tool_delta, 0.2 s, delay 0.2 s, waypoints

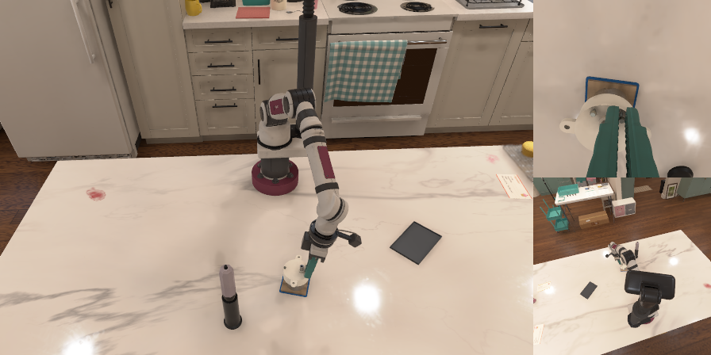R 94 879 659, -17 98 3, -18 0 -98, 6. Camera 964, -1 64 77, 100 2 0

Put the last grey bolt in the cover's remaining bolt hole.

R501500503500501500494
